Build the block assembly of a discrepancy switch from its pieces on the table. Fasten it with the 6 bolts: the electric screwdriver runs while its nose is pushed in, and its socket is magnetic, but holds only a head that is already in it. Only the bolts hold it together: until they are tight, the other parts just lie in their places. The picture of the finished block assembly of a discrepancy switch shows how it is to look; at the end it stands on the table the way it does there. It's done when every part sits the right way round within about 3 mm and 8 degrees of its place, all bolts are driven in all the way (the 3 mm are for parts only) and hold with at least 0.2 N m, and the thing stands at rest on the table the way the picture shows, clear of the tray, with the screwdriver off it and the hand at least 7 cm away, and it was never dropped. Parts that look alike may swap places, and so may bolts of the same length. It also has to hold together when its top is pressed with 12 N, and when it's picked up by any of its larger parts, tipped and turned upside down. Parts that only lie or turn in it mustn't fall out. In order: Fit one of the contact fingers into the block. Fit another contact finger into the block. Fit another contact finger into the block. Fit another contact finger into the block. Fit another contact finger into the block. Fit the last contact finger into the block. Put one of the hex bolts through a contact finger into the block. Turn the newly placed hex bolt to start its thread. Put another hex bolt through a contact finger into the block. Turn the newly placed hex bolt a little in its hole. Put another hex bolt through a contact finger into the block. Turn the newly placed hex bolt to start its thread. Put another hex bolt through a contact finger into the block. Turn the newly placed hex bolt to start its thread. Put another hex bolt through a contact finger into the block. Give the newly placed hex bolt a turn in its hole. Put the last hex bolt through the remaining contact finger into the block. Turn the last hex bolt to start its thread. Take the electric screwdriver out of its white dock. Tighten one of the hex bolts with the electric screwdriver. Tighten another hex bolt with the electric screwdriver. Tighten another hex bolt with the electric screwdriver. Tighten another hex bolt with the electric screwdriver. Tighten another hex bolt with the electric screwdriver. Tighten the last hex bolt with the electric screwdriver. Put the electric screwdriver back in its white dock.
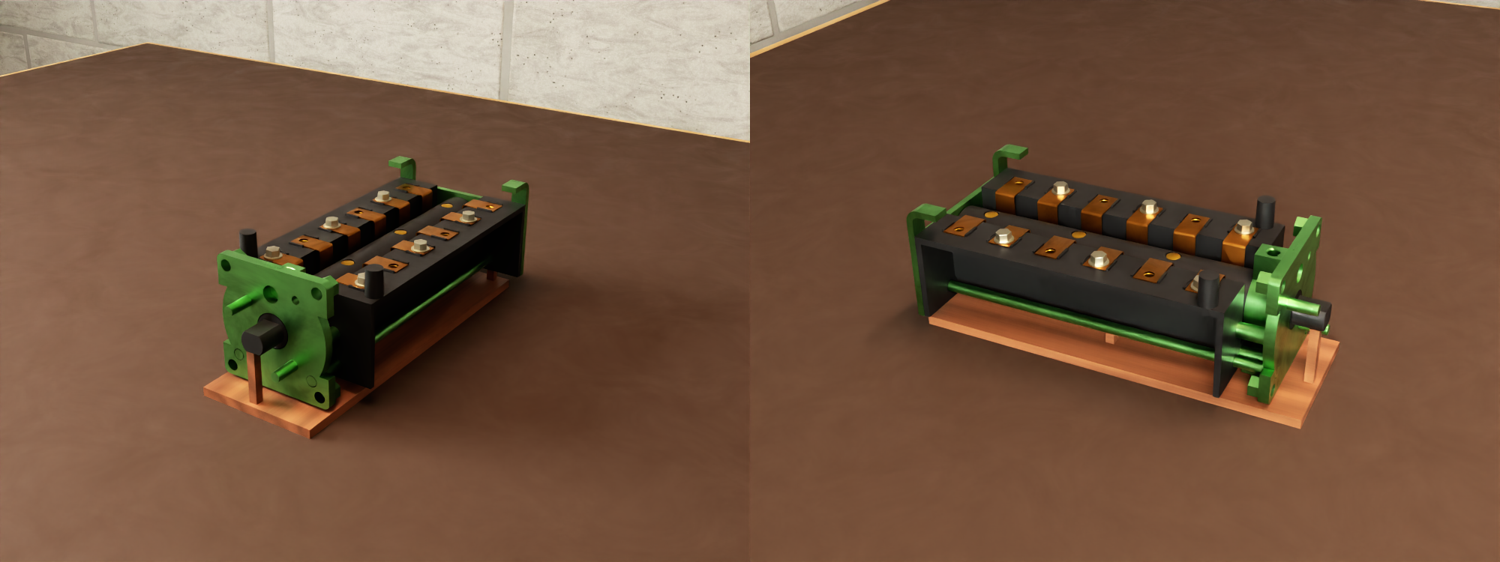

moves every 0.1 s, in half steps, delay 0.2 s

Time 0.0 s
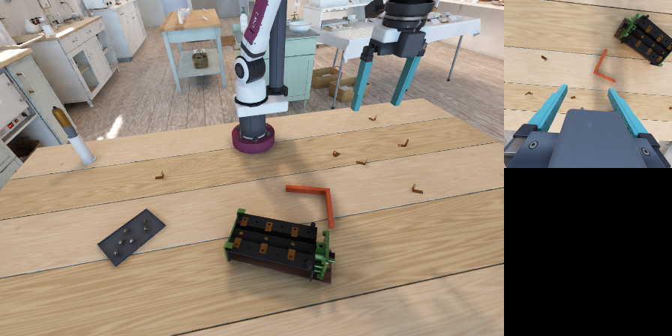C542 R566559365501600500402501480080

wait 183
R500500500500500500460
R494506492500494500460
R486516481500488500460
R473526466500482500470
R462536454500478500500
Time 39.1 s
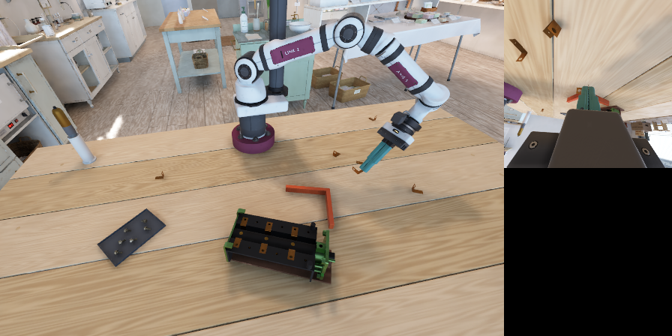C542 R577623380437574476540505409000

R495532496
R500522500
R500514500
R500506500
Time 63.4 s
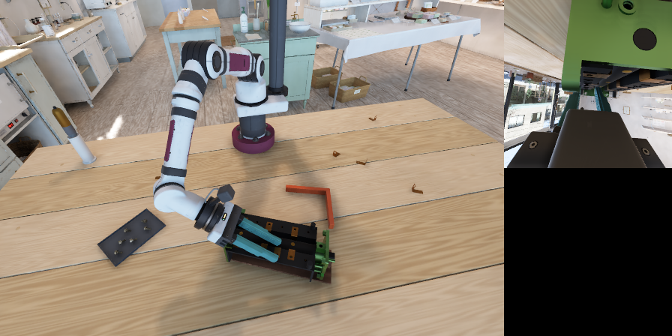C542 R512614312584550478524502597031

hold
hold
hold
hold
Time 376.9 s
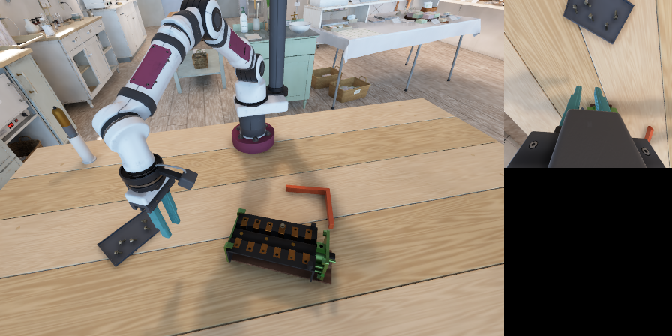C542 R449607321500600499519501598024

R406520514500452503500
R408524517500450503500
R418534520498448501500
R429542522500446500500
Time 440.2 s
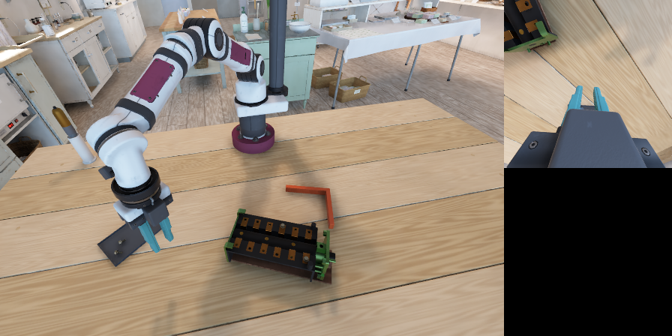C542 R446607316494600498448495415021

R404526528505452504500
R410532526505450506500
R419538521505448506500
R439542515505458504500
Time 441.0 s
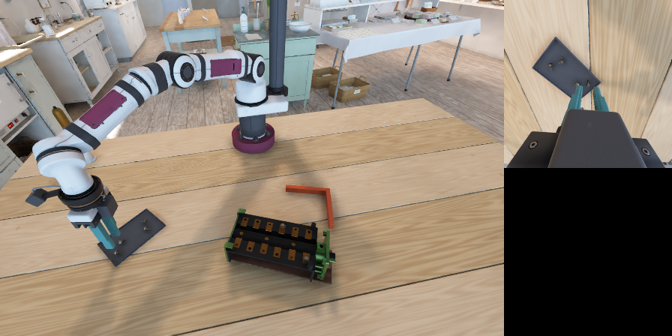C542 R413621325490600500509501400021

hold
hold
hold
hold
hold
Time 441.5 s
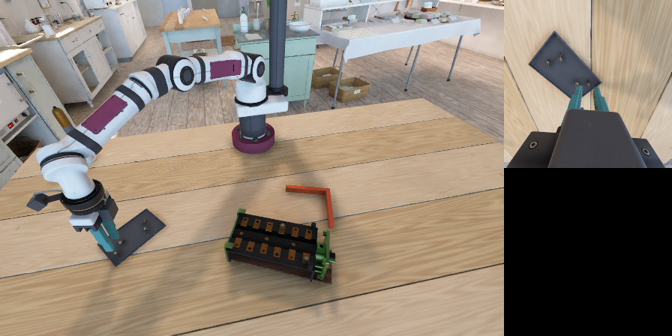C542 R412622324489599500510501400021

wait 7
R498506501
R490524500500502500500
R484538499
R484538499
R487532499
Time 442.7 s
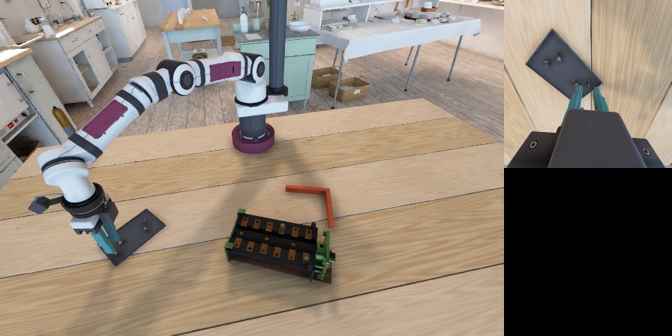C542 R411626324489599500509501400021

R492524499
R496516498
R499508498
R499502498
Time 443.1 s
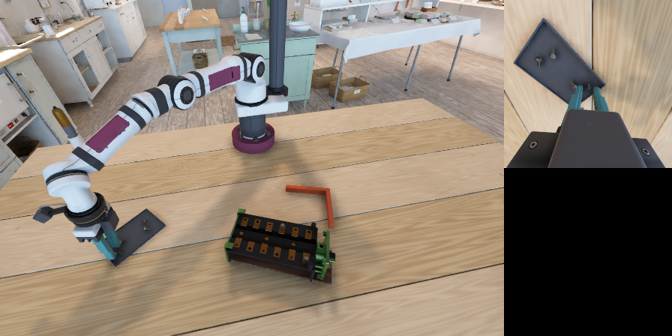C542 R409632324490599500509501400021

hold
R499500498500500500479
hold
hold
hold
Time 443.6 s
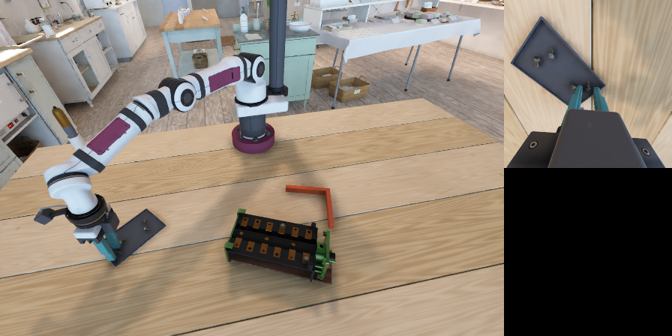C542 R409632324489599500509501400012

hold
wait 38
R501496502
R501486502
R500472500
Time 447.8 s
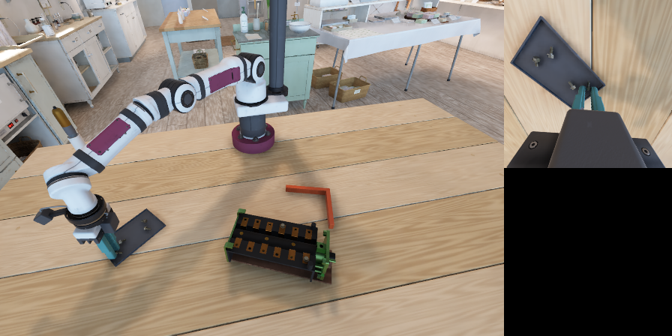C542 R409632324489599500509501400011

R502456499500498503500
R512440499497494507500
R530428501495488514500
R550424501494484519500
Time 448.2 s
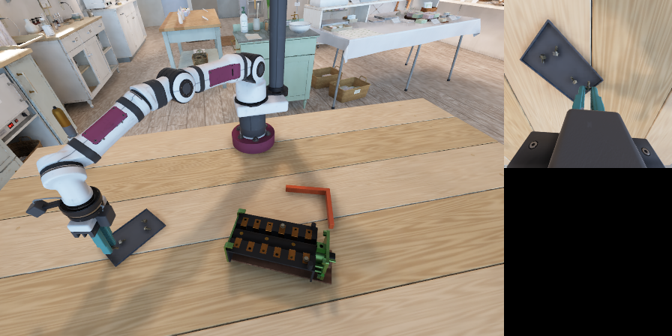C542 R409623324487599498511500401011

R568430502492482523500
R580442504489482523500
R587452508489482523500
R589460510489482525500
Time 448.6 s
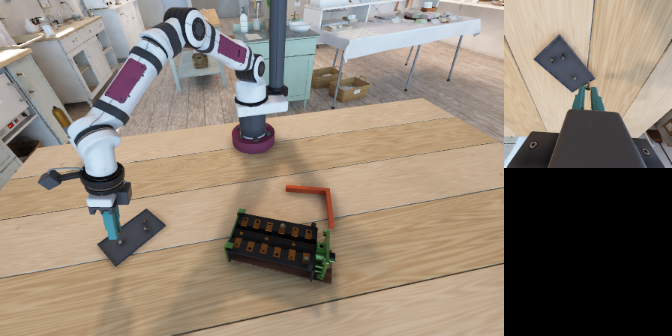C542 R423607324470595488524495403011

R588468513487482527500
R591476513484480526500
R592482515482480526500
R592486518482480526500
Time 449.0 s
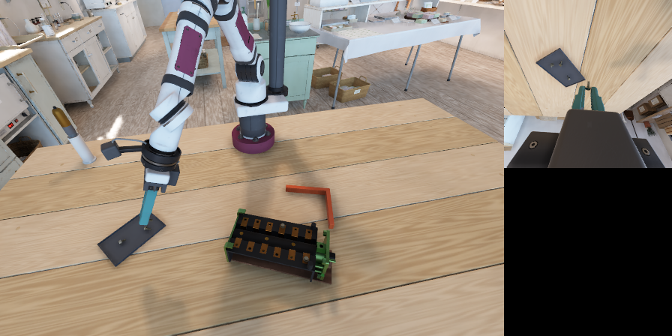C542 R442600327454584472539491409011

R592490522483478527500
R589492524480476527500
R589494524477476526500
R590500526478476528500
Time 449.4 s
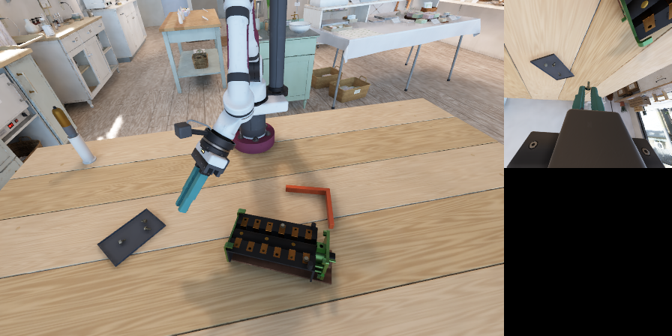C542 R462597332444568452556488418011

R590504529477474529500
R588510530477472529500
R587518531477472529500
R581528530477474529500
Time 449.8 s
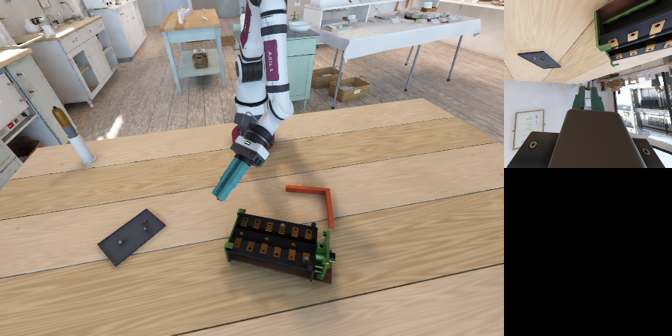C542 R482597338443546431573490433011

R570538528479478530500
R551542523484482526500
R529540513488488518500
R513530508494494512500
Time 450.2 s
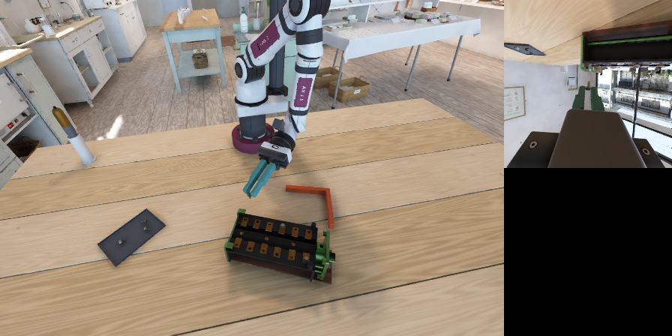C542 R497604345448523417585499447011

R505516504
hold
hold
hold
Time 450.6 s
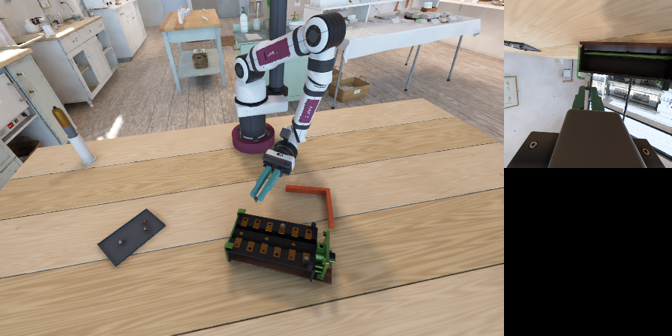C542 R499608346450518415586502449011

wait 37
R499500496
R502500482
R503500466
R503500456
R502500454
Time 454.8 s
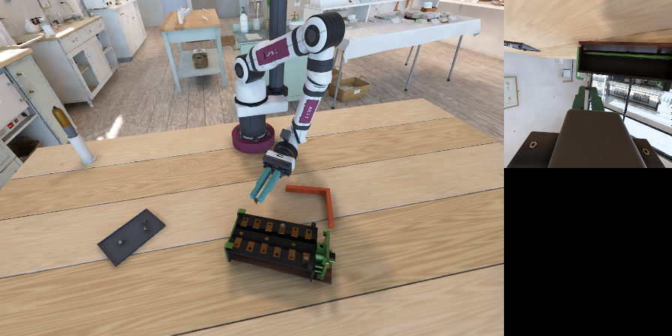C542 R499608343449518416586502449011

R502500462
R503504473
R502508486
R501510494
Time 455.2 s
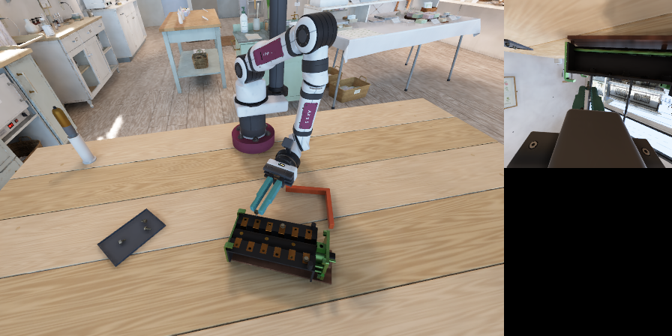C542 R499608334449518416586502449011

R499508498
R500506500
hold
R500502500
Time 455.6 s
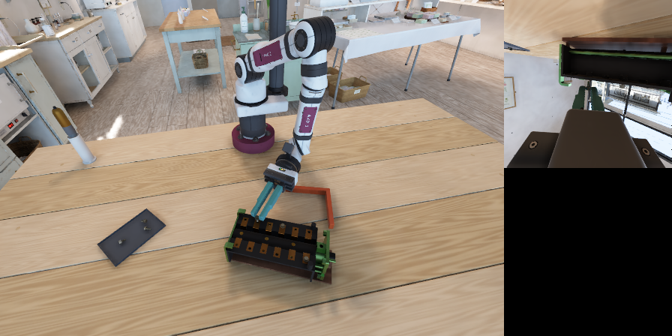C542 R499610333450518415586502449011

R500502500
R500504500
R500504500
R500504500
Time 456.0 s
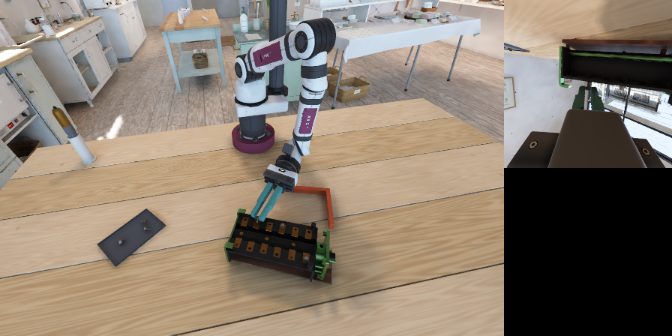C542 R499611333450518415586502449011

R500504500
R502504499
hold
hold
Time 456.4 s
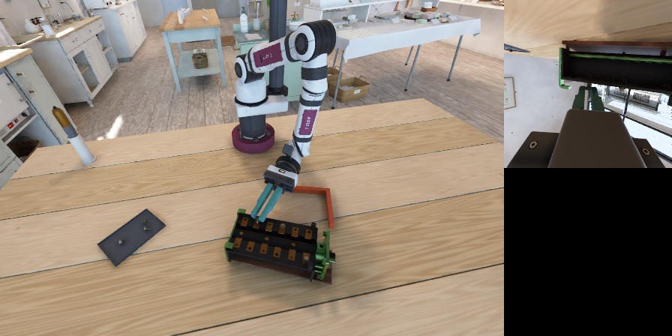C542 R499611333449517415586501449011

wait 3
R500500500
R500496500
R500494500
R501496502
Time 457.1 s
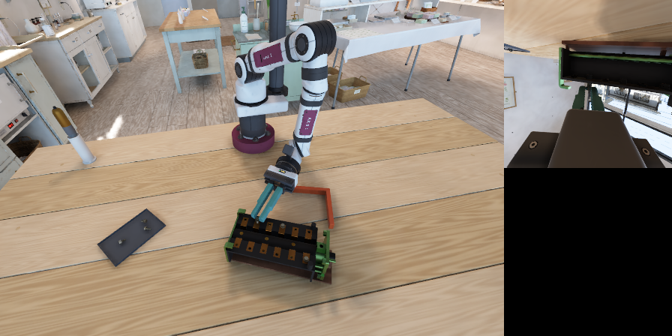C542 R499611333450518415586502449011

hold
R500502500
hold
R500502500
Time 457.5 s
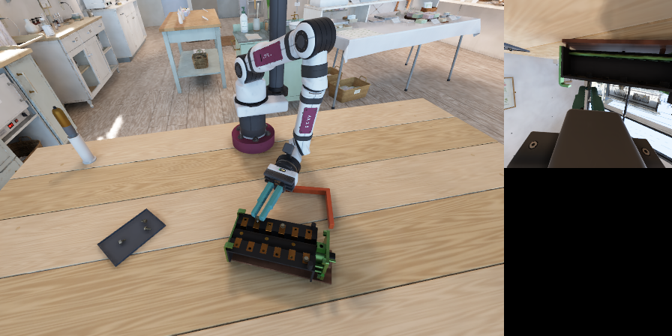C542 R499610333450518415586502449011

R500504500
R500504500
R500504500
hold
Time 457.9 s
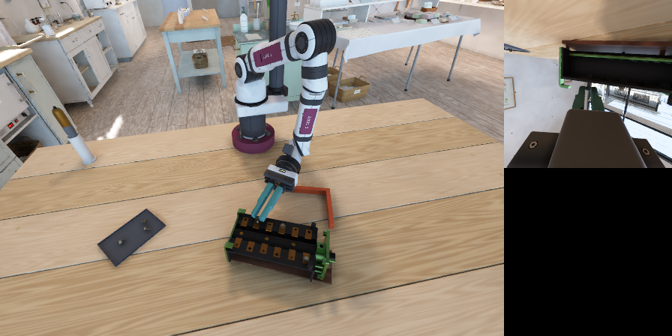C542 R499611333450518415586502449011

R500502500
hold
hold
hold
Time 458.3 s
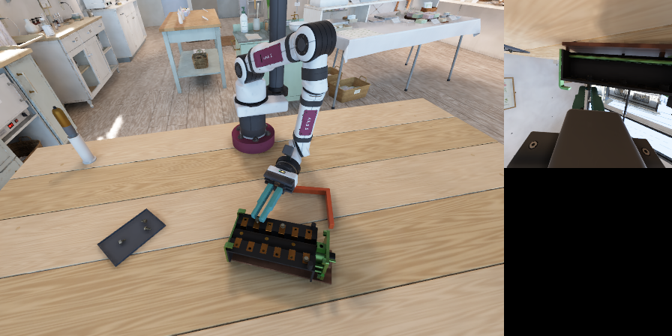C542 R499612333450518415586502449011

hold
R500502500
R500504500
R500504500
R499504498
hold
R500502500
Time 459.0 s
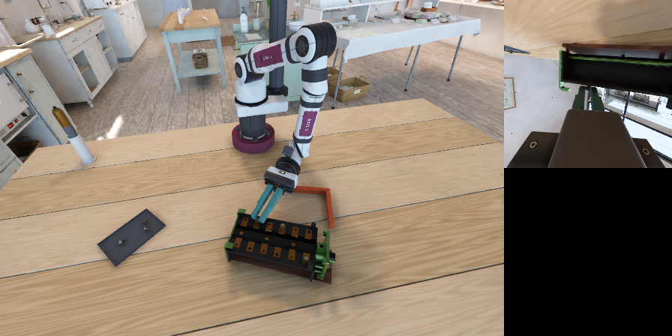C542 R499613333450518415586502449011

hold
R501502502
hold
hold
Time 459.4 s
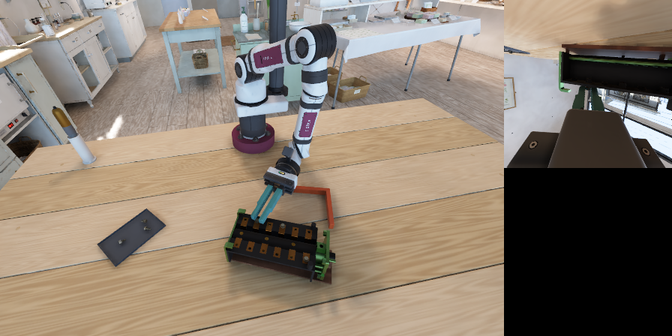C542 R499613333450517415586502449011

hold
R499500498
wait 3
R500500497
hold
hold
R502502499
R500502497
R499502498
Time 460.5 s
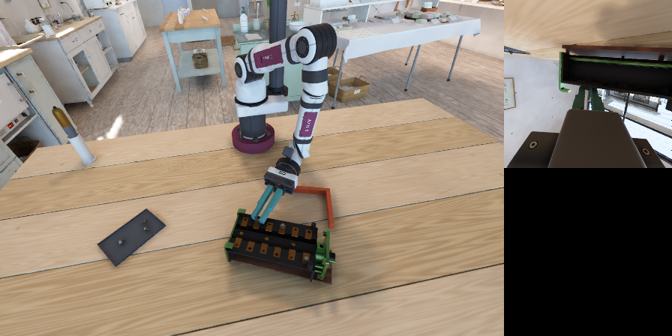C542 R499613333449518416586502449011

hold
hold
hold
hold
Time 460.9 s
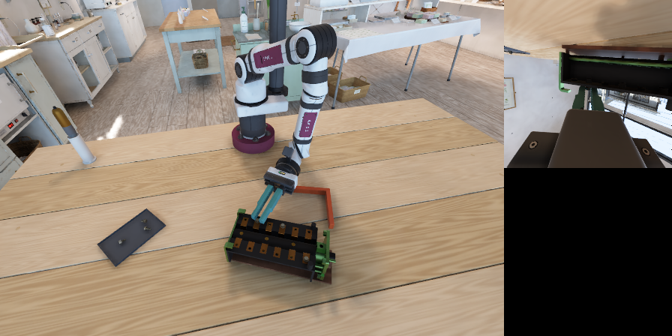C542 R499613333450518415586502449011

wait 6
R500500500500500500515
R500500500500500500504
hold
R500496500
R500490500500500500494
R500486500502500499500
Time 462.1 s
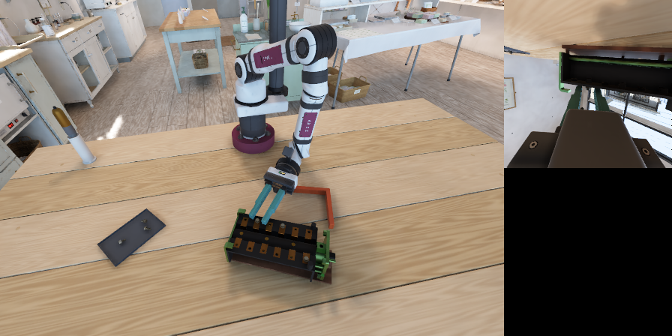C542 R499613333450517415586502449016

R500486500505500496500
R500490500513500493500
R500494500522500489500
R500498500530500483500
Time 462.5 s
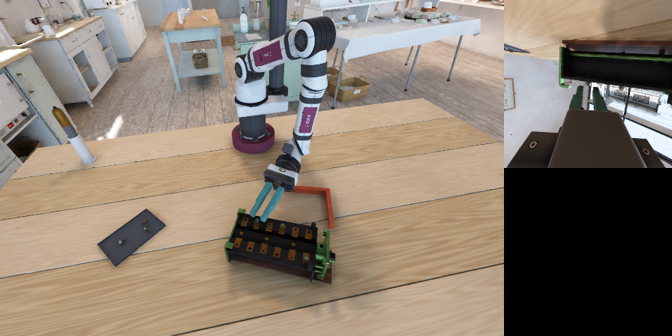C542 R499610333450521416586501449018

R498498501539500479500
R500498503544500476500
R500500503544500476500
R501500502544500476500
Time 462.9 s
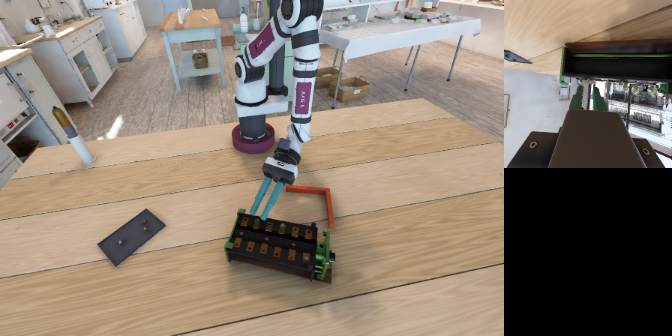C542 R499610333455548425586503450018

R502498503544500476500
R502498503541498475500
R501500502538498477500
R502500499533500481500
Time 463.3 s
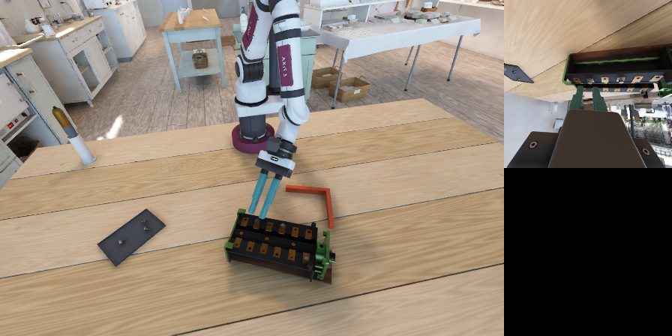C542 R499610333466577446587503450018

R502500499530500483500
R500500500533500481500
R500502503538498477500
R504502505538498477500
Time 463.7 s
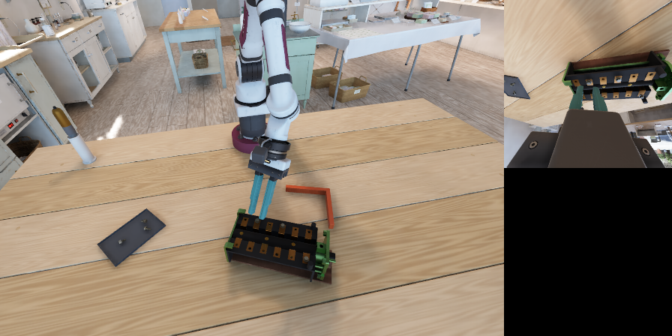C542 R499610333478592467587503451018

R505502504536498479500
R504504502532498482500
R501504502521498488500
R501504502511498492500
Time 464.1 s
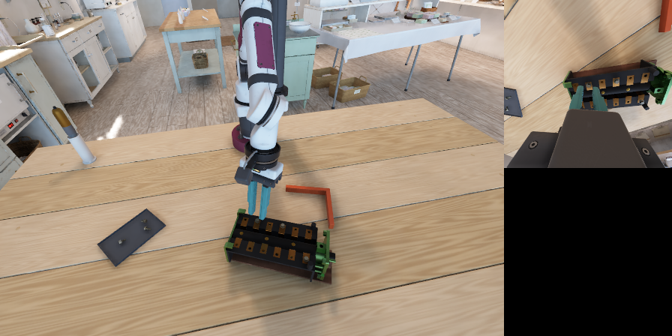C542 R500610333496600496588501452018

hold
hold
hold
hold
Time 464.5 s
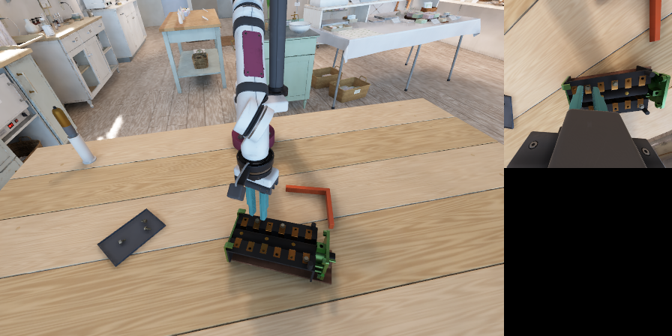C542 R500611334500600501588500453018

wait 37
R499502498500498500497
R498504497500494500507
R498508497500492500500
R498514497500492500500
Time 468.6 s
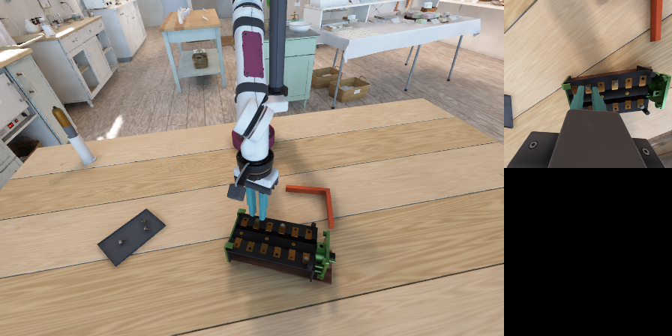C542 R500611333500600501589500455015

R499516498500492500500
R500512500
R500508500
R500506500
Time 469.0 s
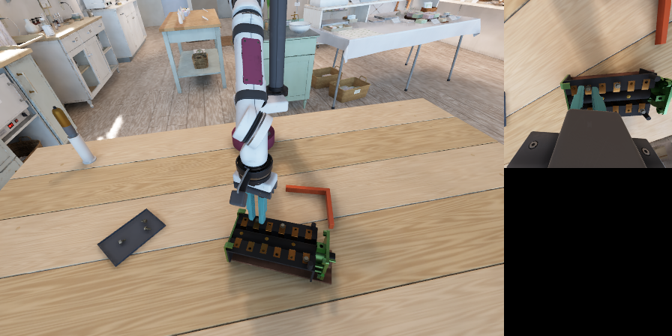C542 R499614333500600501592501460015

hold
hold
R500502500500500500495
hold
R500500500500500500495
